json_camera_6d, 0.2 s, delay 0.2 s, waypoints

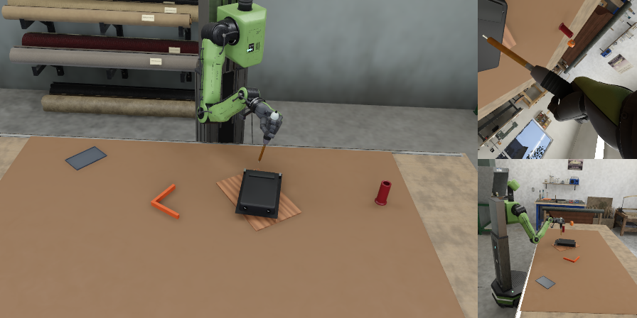R 112 -95 1607, -11 58 -81, 95 30 8, 0, tips 35 63 103, 20 37 68, 5 37 68, -10 33 62. Base. Camera 1953, 4 -80 -60
{"arm": {"position": [0.112, -0.095, 1.607], "rotation": [-0.290, 0.759, 0.583, 0.951, 0.298, 0.084], "gripper": 0.000, "thumb": [0.035, 0.063, 0.103], "index": [0.020, 0.037, 0.068], "middle": [0.005, 0.037, 0.068], "ring": [-0.010, 0.033, 0.062]}, "base": [0.000, 0.000, 0.000]}

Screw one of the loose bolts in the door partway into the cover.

{"arm": {"position": [0.151, -0.080, 1.610], "rotation": [-0.146, 0.763, 0.630, 0.984, 0.175, 0.017], "gripper": 0.000, "thumb": [0.034, 0.065, 0.102], "index": [0.021, 0.044, 0.057], "middle": [0.005, 0.046, 0.058], "ring": [-0.011, 0.041, 0.055]}, "base": [0.000, 0.000, -0.001]}
